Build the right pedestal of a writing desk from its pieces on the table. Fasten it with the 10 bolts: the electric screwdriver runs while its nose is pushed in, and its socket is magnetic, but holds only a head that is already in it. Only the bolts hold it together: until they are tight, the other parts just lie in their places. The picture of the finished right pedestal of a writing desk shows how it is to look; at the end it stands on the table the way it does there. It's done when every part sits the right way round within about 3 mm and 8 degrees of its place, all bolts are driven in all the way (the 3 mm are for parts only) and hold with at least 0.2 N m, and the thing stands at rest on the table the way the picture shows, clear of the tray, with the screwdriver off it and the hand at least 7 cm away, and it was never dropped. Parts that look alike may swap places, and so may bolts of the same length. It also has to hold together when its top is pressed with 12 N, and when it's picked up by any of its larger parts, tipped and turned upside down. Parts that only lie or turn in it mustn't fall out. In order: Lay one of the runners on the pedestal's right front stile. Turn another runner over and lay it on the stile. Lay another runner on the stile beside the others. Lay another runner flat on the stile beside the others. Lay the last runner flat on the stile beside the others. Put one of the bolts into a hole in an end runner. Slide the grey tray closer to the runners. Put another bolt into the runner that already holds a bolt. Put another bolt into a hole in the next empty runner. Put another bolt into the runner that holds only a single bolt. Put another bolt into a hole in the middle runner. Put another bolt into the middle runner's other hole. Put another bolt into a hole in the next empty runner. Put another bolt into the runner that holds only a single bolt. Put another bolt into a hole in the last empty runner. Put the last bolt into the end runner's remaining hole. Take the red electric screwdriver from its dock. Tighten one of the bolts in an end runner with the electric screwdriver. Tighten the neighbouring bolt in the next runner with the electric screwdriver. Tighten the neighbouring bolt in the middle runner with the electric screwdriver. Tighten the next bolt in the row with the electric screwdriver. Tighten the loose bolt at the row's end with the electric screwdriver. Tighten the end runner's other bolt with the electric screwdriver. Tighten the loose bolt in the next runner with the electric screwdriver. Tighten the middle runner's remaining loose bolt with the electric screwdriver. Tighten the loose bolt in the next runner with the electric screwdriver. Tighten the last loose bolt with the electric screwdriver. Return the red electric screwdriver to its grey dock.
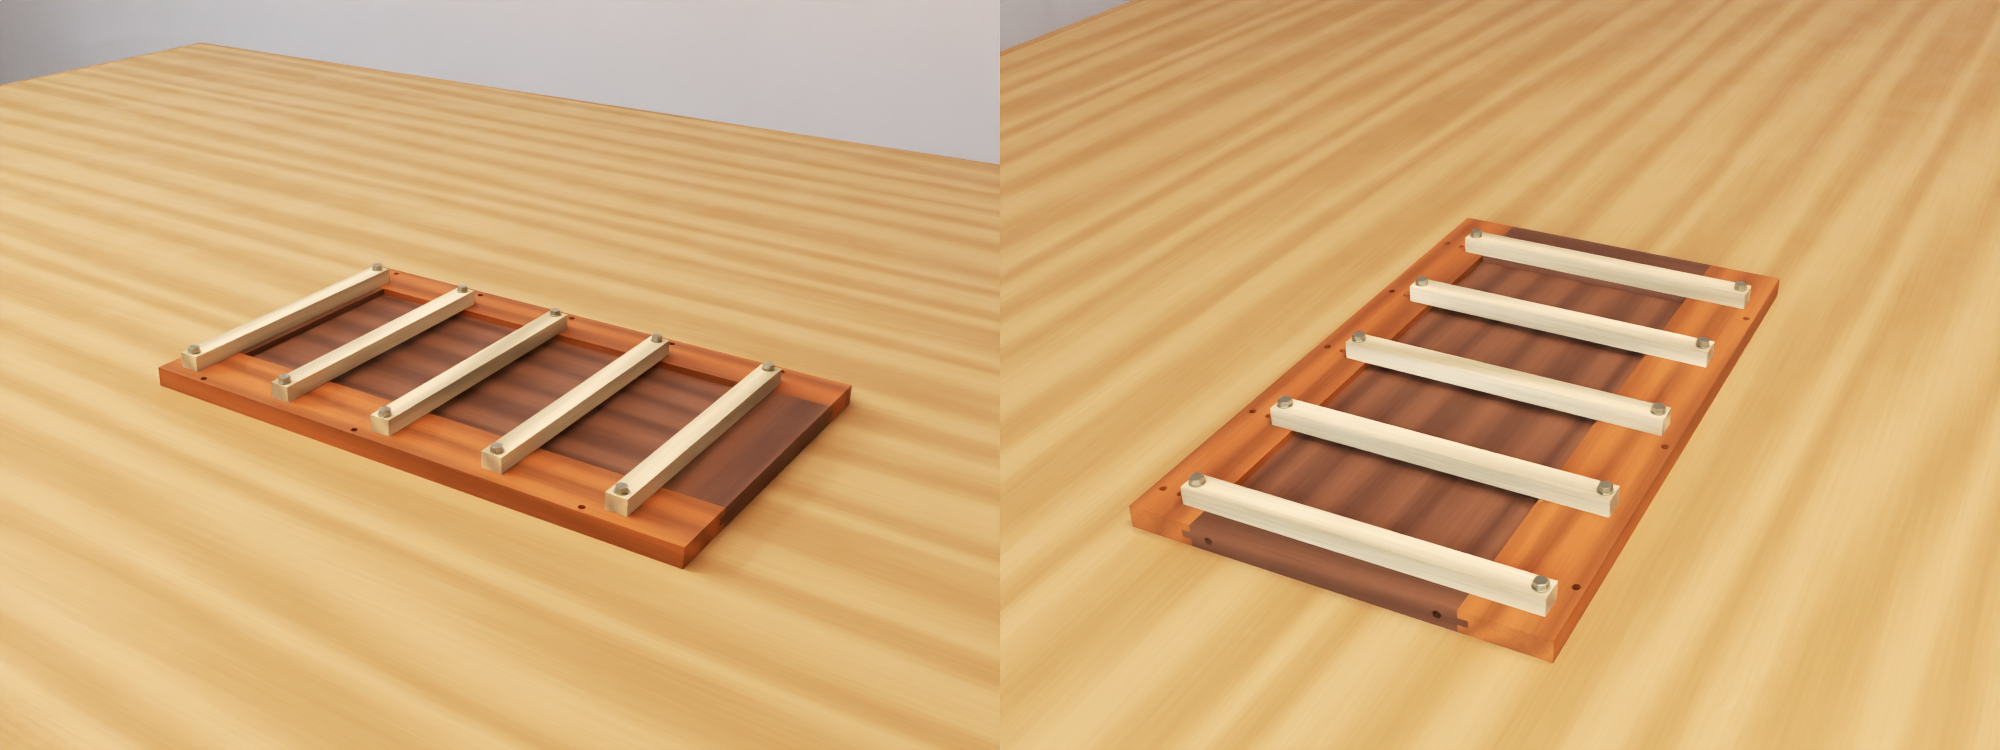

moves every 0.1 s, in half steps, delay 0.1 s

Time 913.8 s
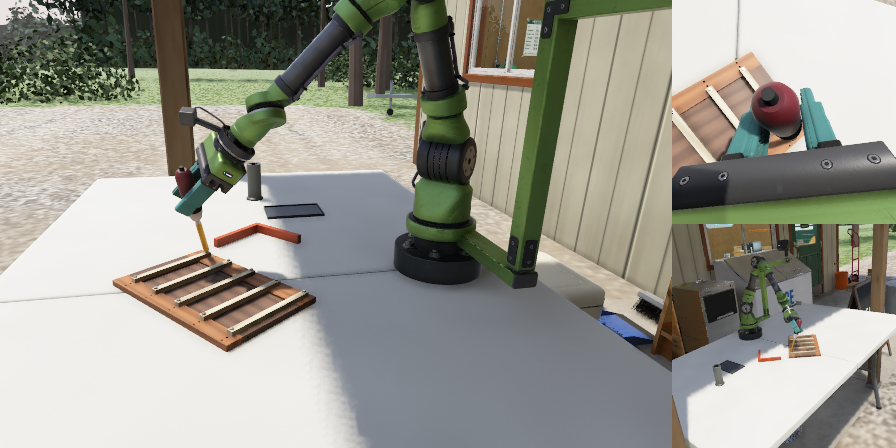C519 R433562451431572507467460585035e532470445

R500482502498502500500
R499474506494506501500
R498472512483516503500
R498474522471528502500
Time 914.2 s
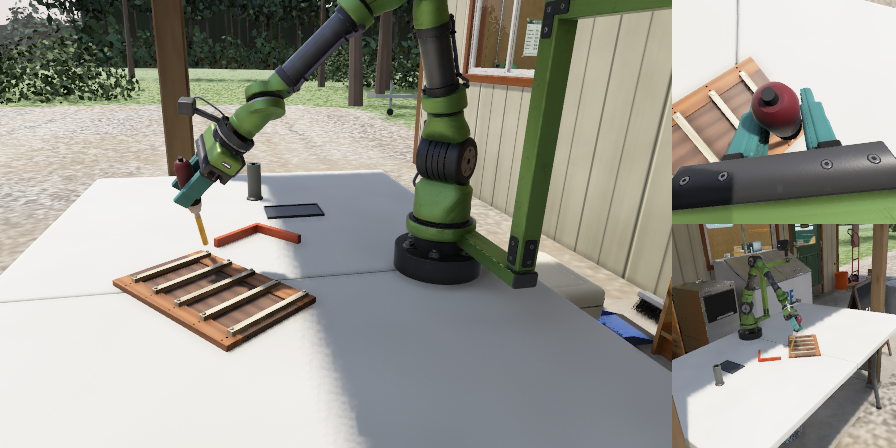C519 R433558452431572506470463588035e534468450

R495480534459540502500
R492484541450548504500
R491488545444554505500
R491490545442556505500
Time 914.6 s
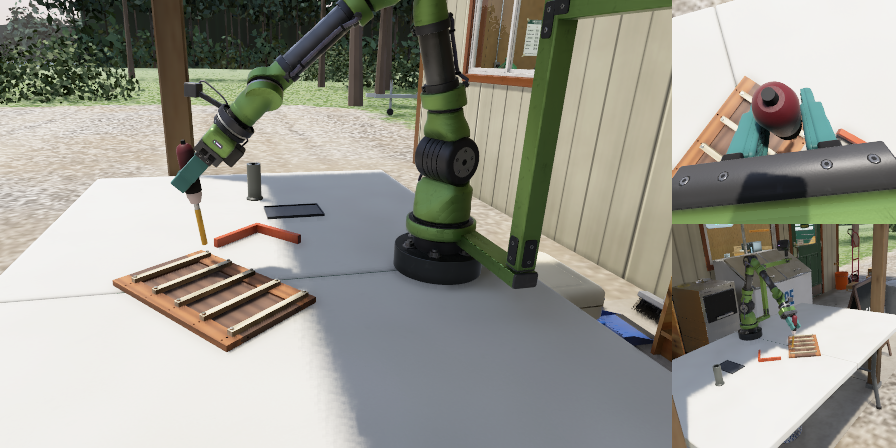C519 R432554459431572504500494600035e535467457

R491490547440558504500
R491488547440558502500
R492488549442556503500
R494490552442556503500
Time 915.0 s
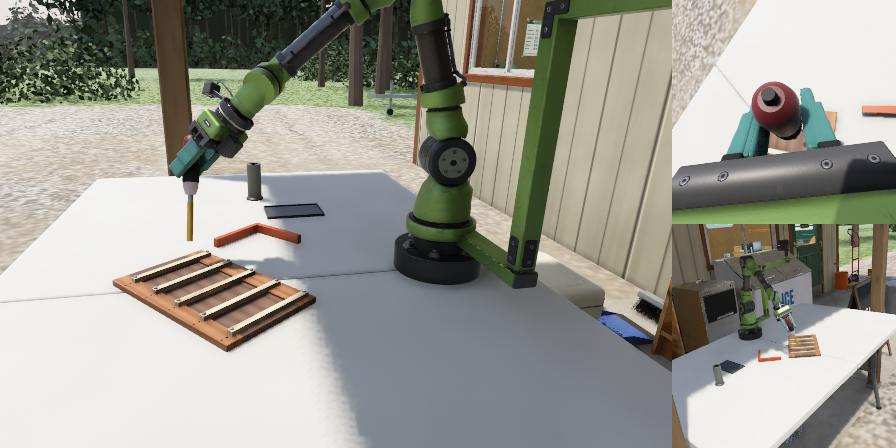C519 R430552469430572502541537584035e534467465

R496492552440556502500
R498490551438556502500
R498488551438556502500
R496488550441556501500
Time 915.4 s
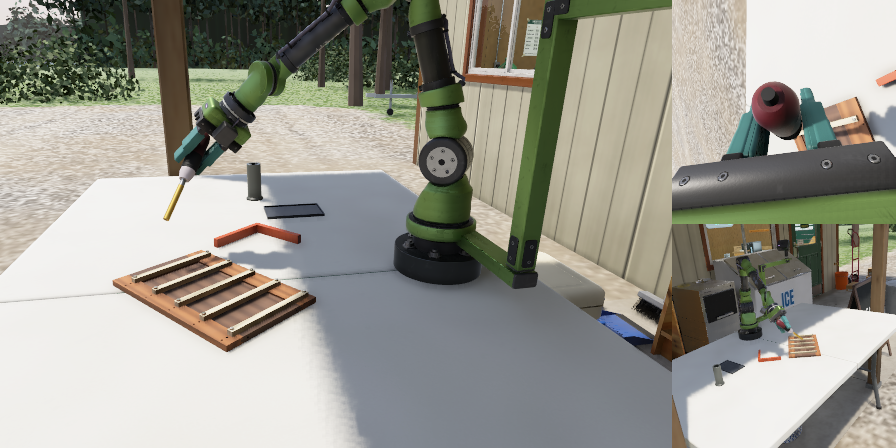C519 R429550480430571499566566537035e534467471

R494490550441556499500
R494490550441556499500
R496490550439556500500
R498488553439556500500
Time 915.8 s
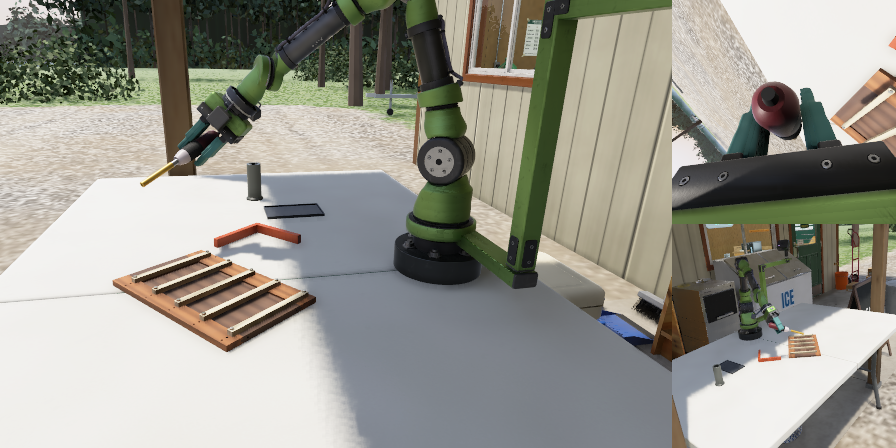C519 R428548490429571498569568477035e533467474

R498488553441556499500
R500490553442556497500
R500490553439554498500
R499490555439554498500
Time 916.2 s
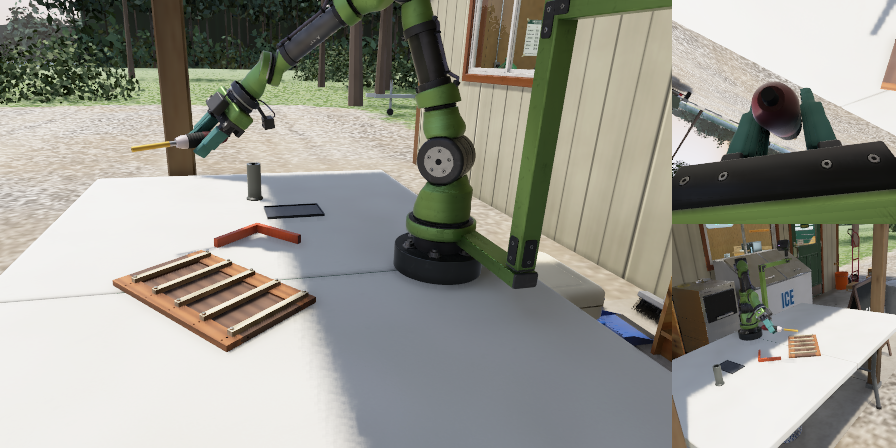C519 R428546501429570496549545425035e532468477

R499490555440556496500
R500488553440556496500
R500488553440556496500
R499488555440556496500
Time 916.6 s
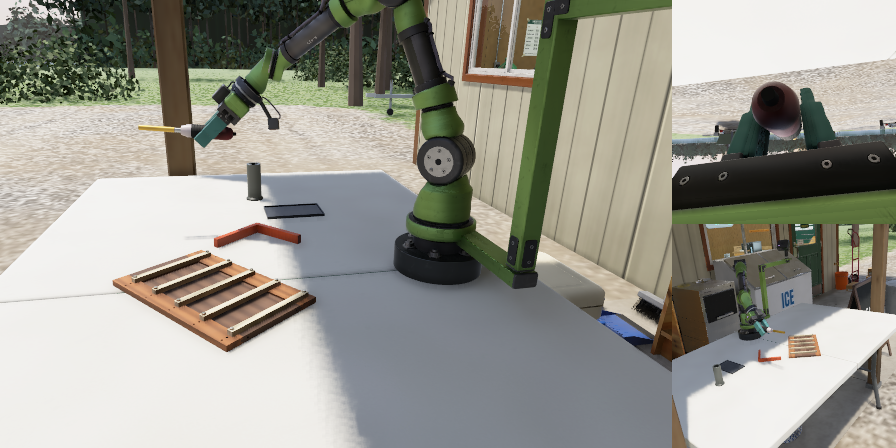C519 R427544513429570494512503401035e529470480

R501490555440554496500
R505490556440554496500
R507490558440556494500
R505488558440556494500
